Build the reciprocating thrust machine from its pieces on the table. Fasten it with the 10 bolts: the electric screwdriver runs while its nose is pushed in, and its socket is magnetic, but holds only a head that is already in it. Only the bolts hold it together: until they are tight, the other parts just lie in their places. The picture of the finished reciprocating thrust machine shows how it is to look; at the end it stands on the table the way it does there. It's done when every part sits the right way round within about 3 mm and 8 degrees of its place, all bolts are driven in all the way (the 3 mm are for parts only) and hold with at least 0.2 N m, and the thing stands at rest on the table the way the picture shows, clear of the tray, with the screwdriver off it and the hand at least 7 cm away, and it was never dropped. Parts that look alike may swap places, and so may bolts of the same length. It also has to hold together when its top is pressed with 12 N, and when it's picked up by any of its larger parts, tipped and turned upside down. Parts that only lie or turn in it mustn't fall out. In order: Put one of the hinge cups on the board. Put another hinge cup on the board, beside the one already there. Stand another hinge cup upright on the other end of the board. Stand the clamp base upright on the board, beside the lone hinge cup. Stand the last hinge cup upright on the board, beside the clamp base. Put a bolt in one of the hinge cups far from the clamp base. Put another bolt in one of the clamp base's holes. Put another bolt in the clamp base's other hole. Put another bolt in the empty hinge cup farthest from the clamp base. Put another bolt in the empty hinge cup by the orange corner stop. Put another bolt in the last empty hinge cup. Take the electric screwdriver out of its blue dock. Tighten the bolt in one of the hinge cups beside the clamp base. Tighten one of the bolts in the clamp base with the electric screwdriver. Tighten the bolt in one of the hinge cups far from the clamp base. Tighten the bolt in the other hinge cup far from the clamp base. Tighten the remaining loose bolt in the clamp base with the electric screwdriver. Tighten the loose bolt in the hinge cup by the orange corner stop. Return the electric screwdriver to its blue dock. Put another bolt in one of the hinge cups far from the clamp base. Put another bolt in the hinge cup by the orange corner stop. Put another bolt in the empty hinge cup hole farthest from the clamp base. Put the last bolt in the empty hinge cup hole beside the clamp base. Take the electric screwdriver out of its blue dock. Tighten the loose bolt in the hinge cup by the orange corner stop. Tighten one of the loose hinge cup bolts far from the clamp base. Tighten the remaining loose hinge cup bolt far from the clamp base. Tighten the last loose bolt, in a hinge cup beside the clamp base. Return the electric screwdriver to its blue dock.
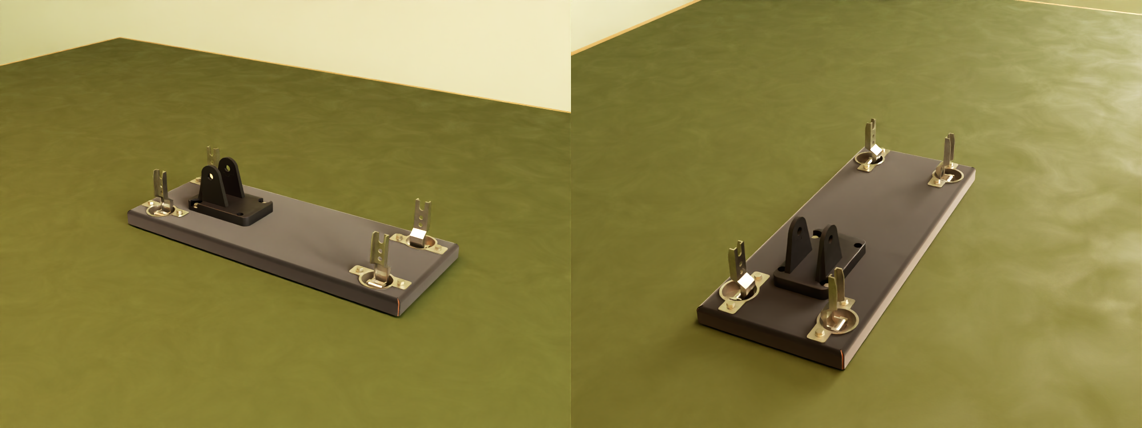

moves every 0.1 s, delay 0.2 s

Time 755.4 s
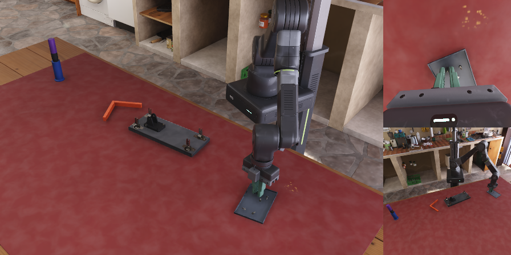C536 R557743490501600500570499429011e576612545

hold
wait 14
R500498501
R500496500
R499494499500503500500
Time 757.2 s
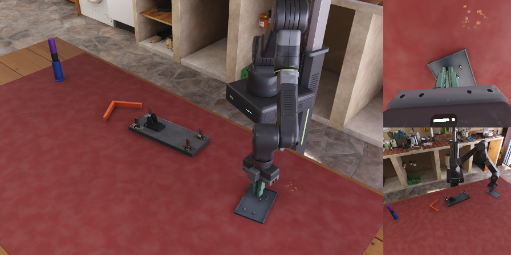C536 R557743490501600499570499429006e576611545

R498493498500508500500
R497493496500514500500
R495494493500519500500
R494496491500524500500
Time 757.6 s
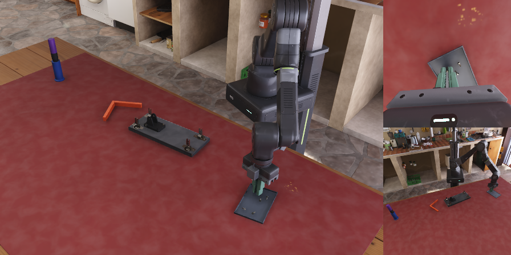C536 R556740489501600499561499421006e575611546

R494498490500528500500
R493499490500529500500
R492499489500530500500
R493500489500529500500
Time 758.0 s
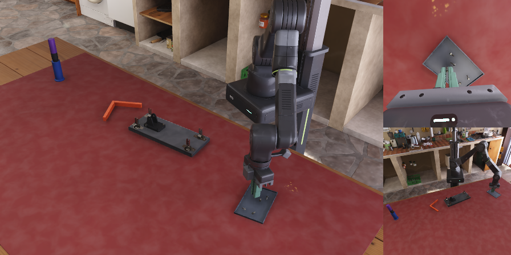C536 R554739485500600500530500405006e574612545

R494501490500527500500
R494502492499522501500
R496503494499517501500
R498504497500511500500
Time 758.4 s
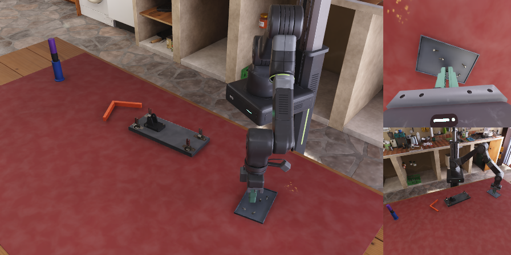C536 R551740480500600500487500401006e572615543

R499505499500505500500
R500504500500502500500
R500503501
hold
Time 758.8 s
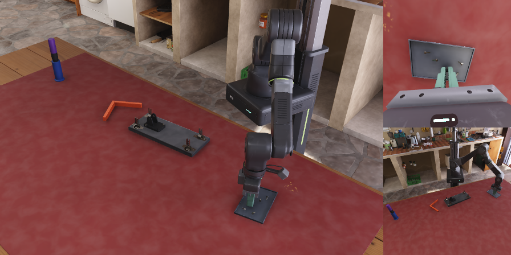C536 R550742478500600500473500404006e572618541

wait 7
R501499501500500500515
R501499501500500500507
hold
hold
hold
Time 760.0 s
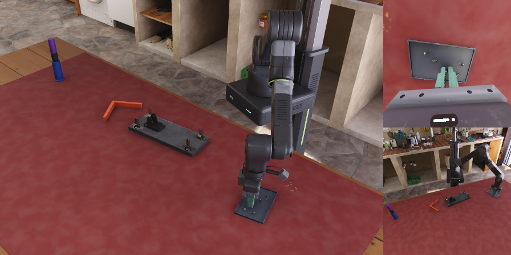C536 R550743478500600500473500404006e572619540

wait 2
R500496501
R500491501
R500486501
R500484501
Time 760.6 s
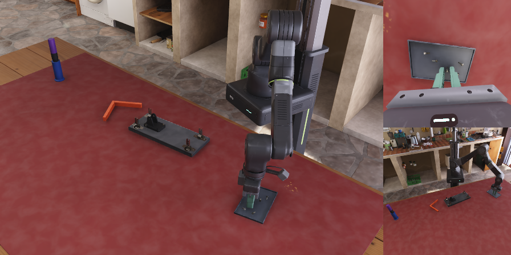C536 R550742478500600500473500404013e572618541

R500486501
R500490501
R501495501
hold
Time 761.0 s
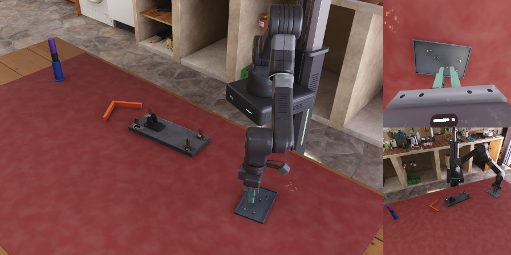C536 R550737478500600500473500404013e572615543

R500499501
hold
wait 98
R500498501499500499500
R500498501498500497500
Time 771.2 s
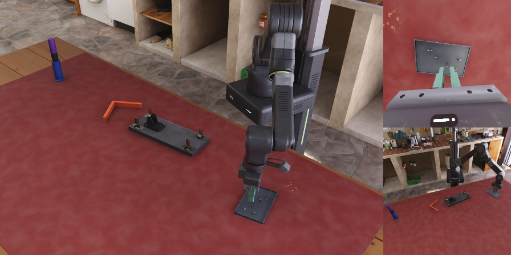C536 R550735478500600500473500404013e572614543

R498498502498501494500
R496497502497501489500
R495495503495501483500
R493494504493501478500
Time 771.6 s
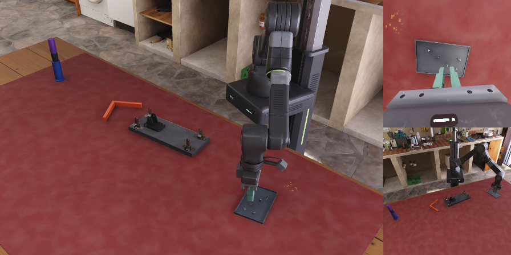C536 R549735478507600498472500404013e570614544

R492493504492501474500
R492492503491501472500
R491490504491501471500
R491490504492501472500
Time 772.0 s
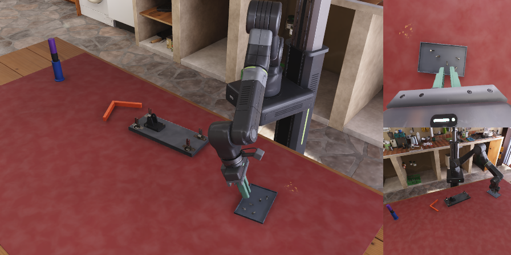C536 R545732480544588485470499405013e553615547

R491493504493501473500
R492498503493501477500
R494504503495501482500
R497510503497500489500
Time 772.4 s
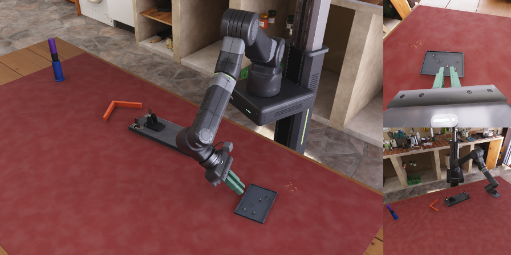C536 R541730481574563475468499405013e537624547

R498512503498500494500
R499510502499500497500
R500507501
R501503501
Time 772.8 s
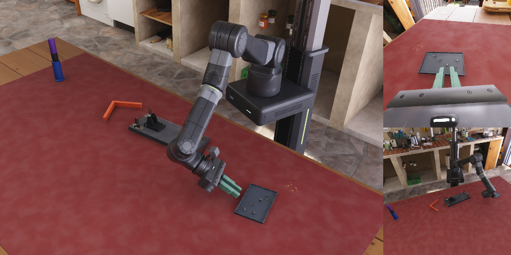C536 R540735481580553473468500405013e531632546

hold
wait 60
R501500500
R504501500
R508502499
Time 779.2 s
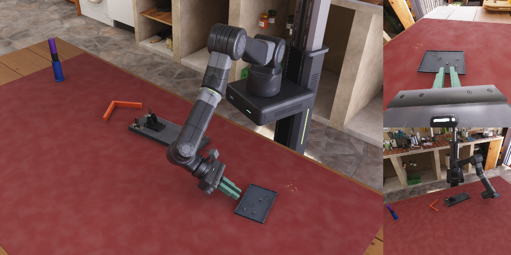C536 R540736481580553473468500405013e531632545

R512502497500499500500
R514503496
R513505497500499500500
R512505498
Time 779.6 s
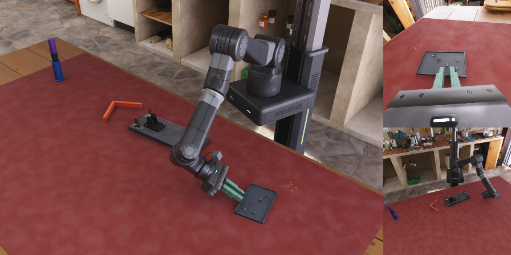C536 R544737480581553473469500405013e533633544

R509504498
R507504499
R506504500
R505503500
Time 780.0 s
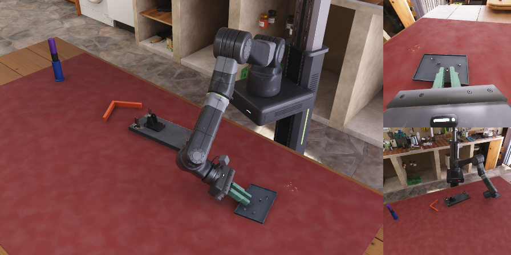C536 R549739479581553474469500405013e535634542

R504502500
hold
R501500501
hold
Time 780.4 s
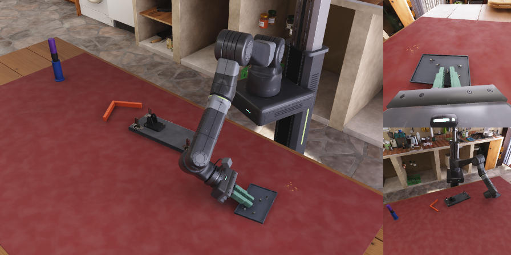C536 R551741478581553474469500405013e536635541

hold
hold
hold
hold
hold
R500500501500500500487
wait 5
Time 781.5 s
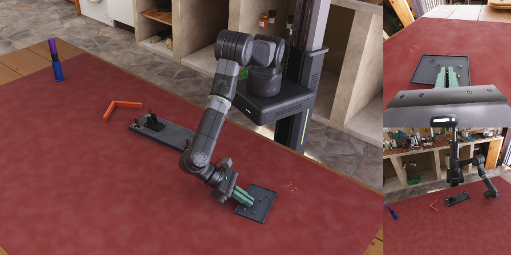C536 R551741478581553474469500405006e536635541

hold
R500499502
R499497502
R496492503
R492487503
R491487504
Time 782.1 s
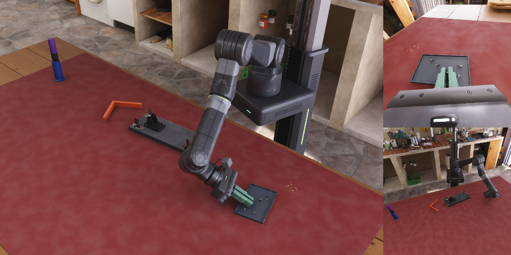C536 R550740478581553474469500405006e536635541

R493490504
hold
R499498501
hold
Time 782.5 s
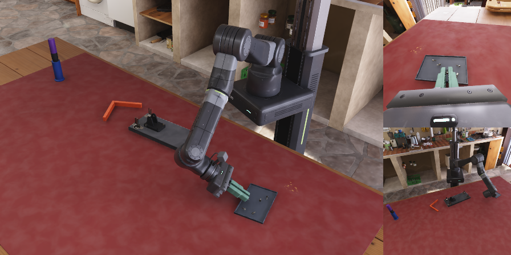C536 R547736479581553474469500405006e535632543

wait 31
R500498501
R500495501
R500490502
R499485503499499501500
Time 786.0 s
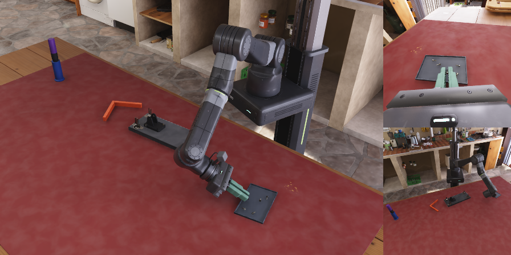C536 R547736479581553474469500405006e535632543

R497481506497498502500
R493480514495496505500
R487481521492493507500
R481487530489490510500
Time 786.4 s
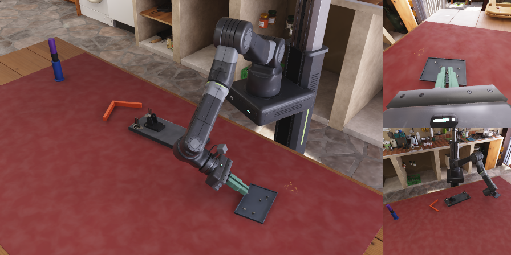C536 R546729481580554474471497404006e535627546

R476492537487488512500
R473495541486486514500
R471497543486484515500
R471498544486483515500
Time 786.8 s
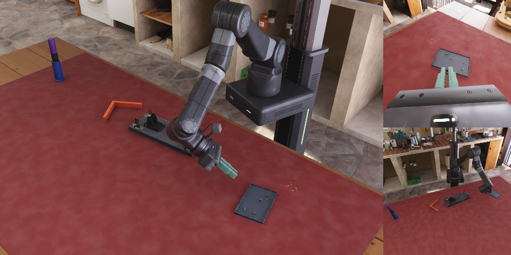C536 R536724495574562476489476404006e534617554

R471498544486483515500
R471498543487482514500
R471498543488481514500
R471498543488481514500
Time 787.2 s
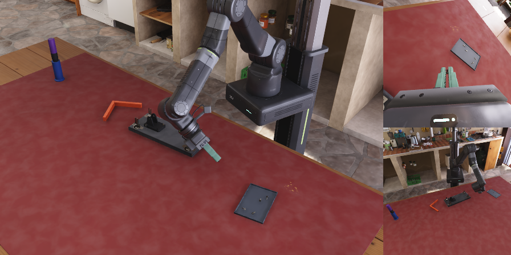C536 R524723514565573479520457412006e531608564

R471497544489481514500
R471497544490480514500
R472497544490479514500
R472498544491479514500
